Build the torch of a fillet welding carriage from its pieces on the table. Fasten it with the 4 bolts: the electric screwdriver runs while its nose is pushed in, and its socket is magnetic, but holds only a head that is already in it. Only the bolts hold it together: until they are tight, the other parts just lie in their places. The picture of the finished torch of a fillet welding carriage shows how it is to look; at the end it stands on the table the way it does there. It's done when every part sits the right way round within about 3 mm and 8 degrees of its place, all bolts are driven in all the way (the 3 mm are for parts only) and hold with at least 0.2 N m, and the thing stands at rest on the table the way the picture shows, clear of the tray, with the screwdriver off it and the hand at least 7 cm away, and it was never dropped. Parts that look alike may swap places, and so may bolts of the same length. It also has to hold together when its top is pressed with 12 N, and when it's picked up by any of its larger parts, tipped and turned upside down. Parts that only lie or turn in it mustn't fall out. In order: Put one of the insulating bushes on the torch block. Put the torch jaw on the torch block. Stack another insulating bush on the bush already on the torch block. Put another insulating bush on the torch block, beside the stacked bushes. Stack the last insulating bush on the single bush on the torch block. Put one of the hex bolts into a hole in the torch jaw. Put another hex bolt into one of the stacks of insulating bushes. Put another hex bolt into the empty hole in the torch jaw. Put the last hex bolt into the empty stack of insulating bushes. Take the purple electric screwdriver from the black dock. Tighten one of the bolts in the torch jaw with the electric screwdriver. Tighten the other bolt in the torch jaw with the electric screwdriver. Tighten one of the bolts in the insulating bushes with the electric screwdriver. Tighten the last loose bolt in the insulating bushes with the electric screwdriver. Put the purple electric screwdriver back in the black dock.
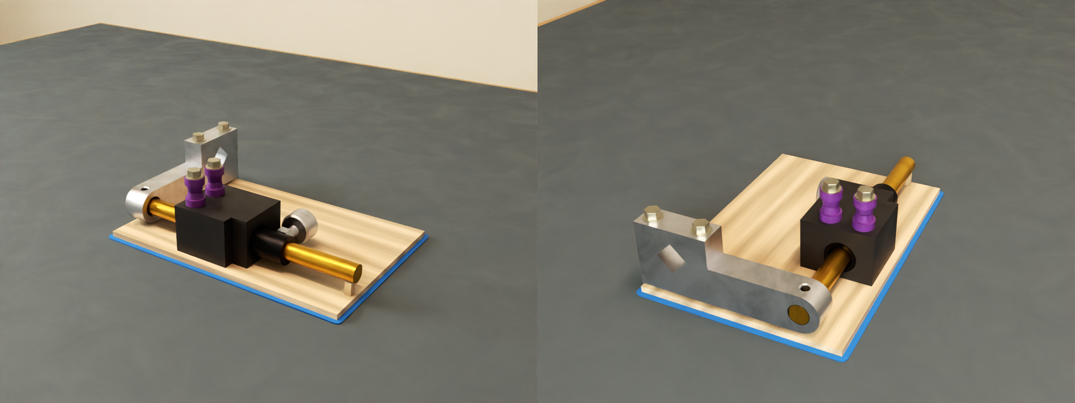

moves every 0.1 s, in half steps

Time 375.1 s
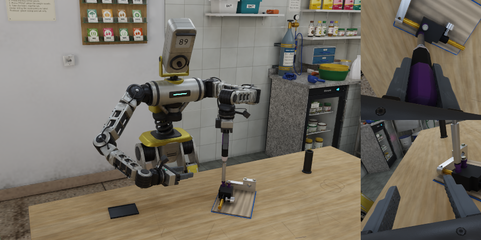C518 R508666590581513558558501418060e416643610 L547638592500600500492500400027e584595653

hold
L502510499
hold
L502510499
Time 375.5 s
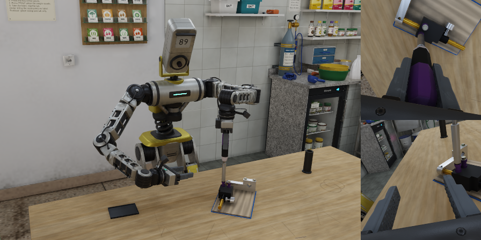C518 R508666590581513558558501418060e416643610 L547638592500600500492500400027e584595653

L502512499
hold
hold
L502510499
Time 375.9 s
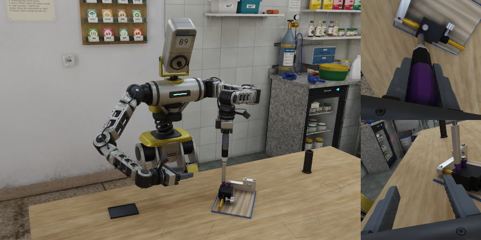C518 R508666590581513558558501418060e416643610 L547638592500600500492500400027e584595653

L502512499
hold
hold
hold
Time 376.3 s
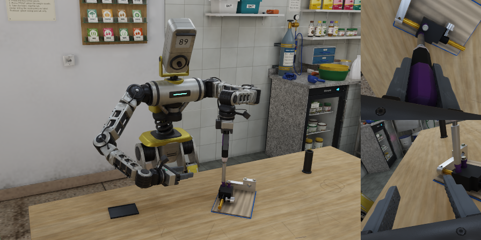C518 R508666590581513558558501418060e416643610 L548639592500600500493500400027e584596653

L500512500
hold
hold
hold
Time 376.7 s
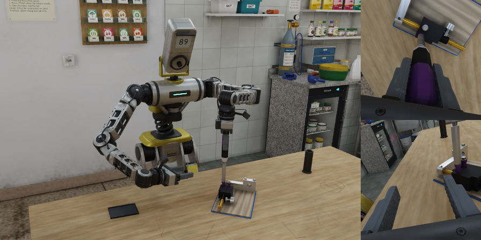C518 R508666590581513558558501418060e416643610 L547639592500600500492500400027e584596653

hold
hold
hold
hold
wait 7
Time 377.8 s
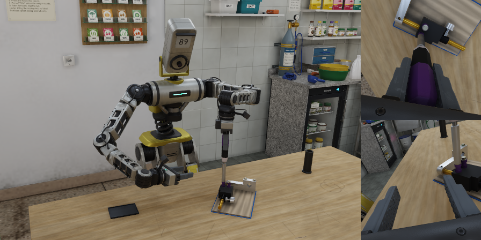C518 R508666590581513558558501418060e416643610 L547639592500600500492500400027e584596653

hold
hold
hold
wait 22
L502510499
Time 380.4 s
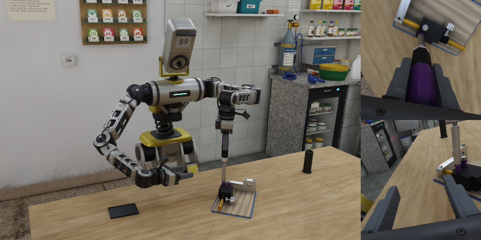C518 R508666590581513558558501418060e416643610 L547639592500600500492500400027e584596653

L503504501
L503496501
L503484501
L505472503
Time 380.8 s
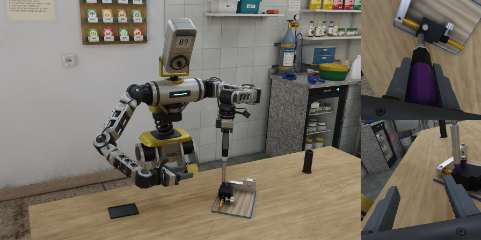C518 R508666590581513558558501418060e416643610 L548637592500600500492500400027e584595654

L516458510
L529460518
L549472526
L566480535e547480546
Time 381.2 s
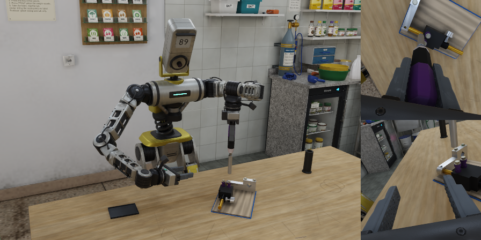C518 R508666590581513558558501418060e416643610 L556630597501600500492500400027e588591657

L579486541e554474556
L586486545
L590490548
L591494552
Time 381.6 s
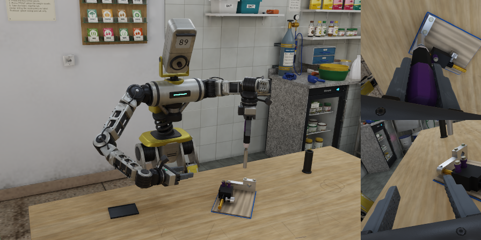C518 R508666590581513558558501418060e416643610 L575627607500600500492500400027e600589670

L591492552
L588492551
L588490549
L590490550
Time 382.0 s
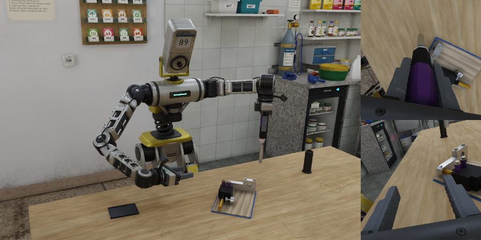C518 R508666590581513558558501418060e416643610 L595626618500600500492500400027e609590685

L590490550
L590490548
L590492548
L592494550
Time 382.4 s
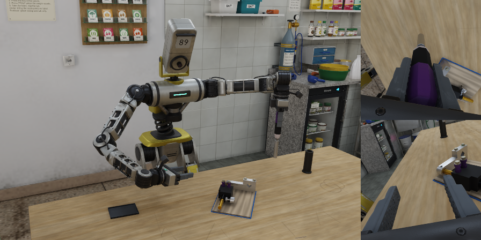C518 R508666590581513558558501418060e416643610 L615624629500600500492500400027e613591697

L590492550
L588490549
L589492547
L592494548
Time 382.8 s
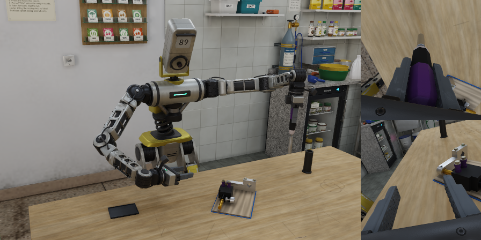C518 R508666590581513558558501418060e416643610 L635623640500600500492500400027e615592705

L592494550
L590494550
L585494548
L580496543
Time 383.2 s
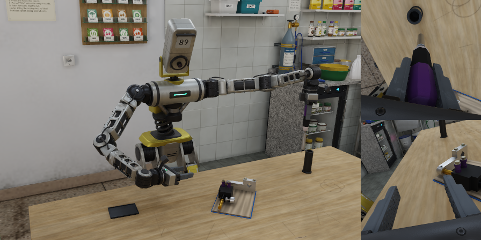C518 R508666590581513558558501418060e416643610 L654622651500600500492500400027e615591707

L564506534
L545520523
L525536513
L510544505
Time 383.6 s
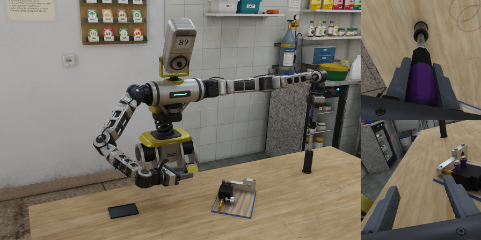C518 R508666590581513558558501418060e416643610 L663628656501600500492500400027e615592706

L502548499
L497552499
L497554499
L500554500
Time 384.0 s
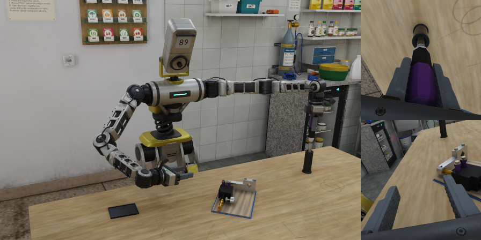C518 R508666590581513558558501418060e416643610 L663640655501600500492500400027e616596709

L502552499e502512506
Re498504501 L500550500
L498546501e501512504
Re498506501 L498538501
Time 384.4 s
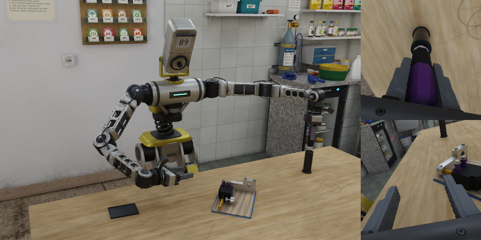C518 R508666590581513557558501418060e416643610 L663651655501600500492500400027e616600710

L500522500e500502500
Re497504499 L501518502
Le499498498
Re496506499 L500502500
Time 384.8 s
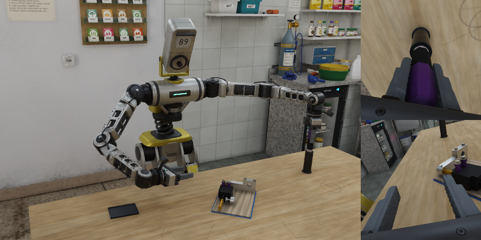C518 R508666590581513557558501418060e416643610 L663654655500600500492500400027e616602710

Le499494498
Re496508499
Le500492500
Re496508499 L500498500500500500500
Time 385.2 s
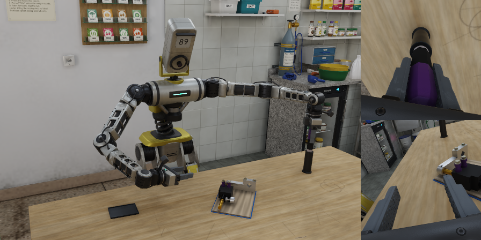C518 R508666590581513557558501418060e416643610 L663654655500600500492500400027e616602710

Le499492498
Re496508499
Le500492500
Re496506499
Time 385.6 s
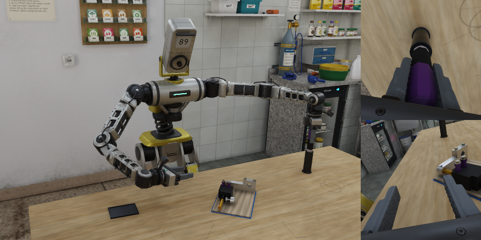C518 R508666590581513557558501418060e416643610 L663654655500600500492500400027e616602710

Le499492498
Re496508501
Le500494500
Re496508499
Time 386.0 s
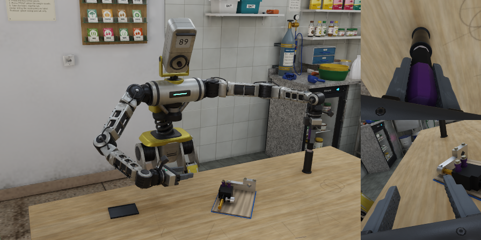C518 R508666590581513557558501418060e416643610 L663654655500600500492500400027e616602710

Le500492500
Re496506499
Le499492498
Re496508501
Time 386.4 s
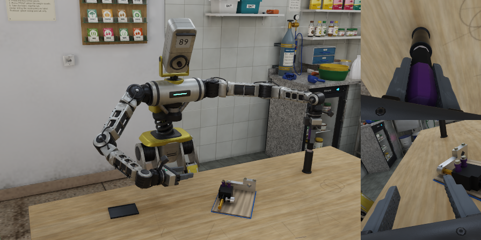C518 R508665590581513557558501418060e416643610 L663654655500600500492500400027e616602710

Le500492500
Re496506499
Le500494500
Re496506499
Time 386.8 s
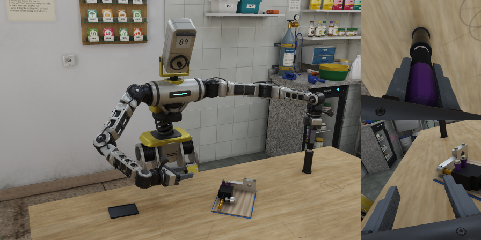C518 R508666590581513558558501418060e416643610 L663654655500600500492500400027e616602710

Le499492498
Re498506501
Le500494500
hold
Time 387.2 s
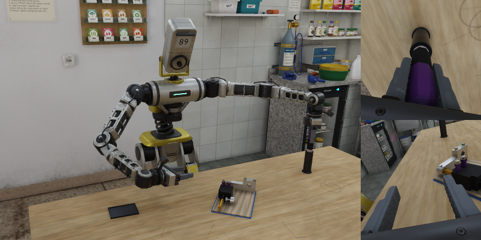C518 R508666590581513558558501418060e416643610 L663654655500600500492500400027e616602710

hold
hold
hold
hold
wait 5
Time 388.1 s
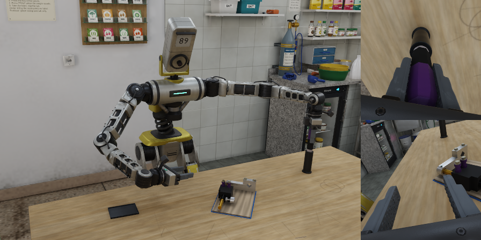C518 R508666590581513558558501418060e416642610 L663654655500600500492500400027e616601710

L500500500500500500519
hold
hold
hold
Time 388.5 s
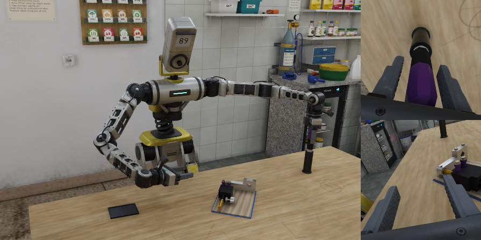C518 R508666590581513558558501418060e416642610 L663654655500600500492500400046e616601710

hold
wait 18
L500498500
L500492500
L500482500
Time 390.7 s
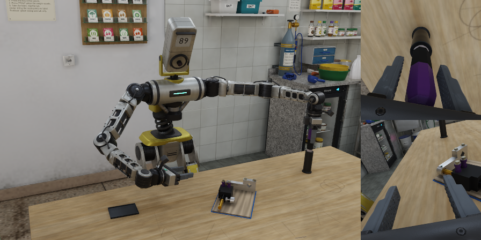C518 R508666590581513558558501418060e416642610 L663653656500600500492500400046e616601710

L500472500
L500462500
L500452500
L500446500
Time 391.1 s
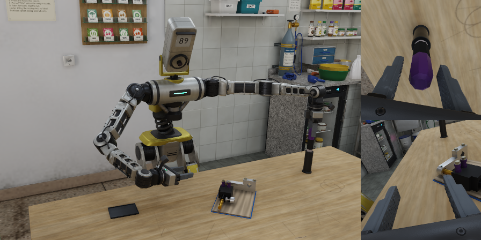C518 R508666590581513558558501418060e416642610 L663645656500600500492500400046e616598710

L499444498
L497444499
L498442501
L499440503500500500514
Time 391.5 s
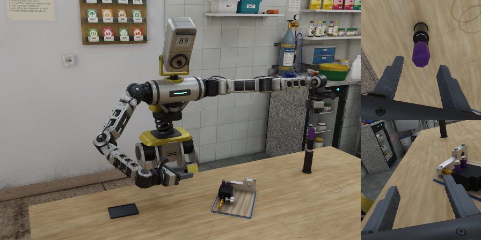C518 R508666590581513558558501418060e416642610 L663633656500600500492500400046e616594708

L500442500
L500450500
L500464500
L502478499
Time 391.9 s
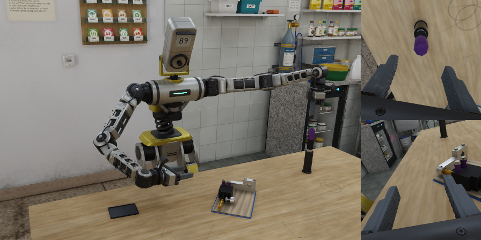C518 R508666590581513558558501418060e416642610 L663622656500600500492500400060e615589705

L502490499
hold
hold
hold
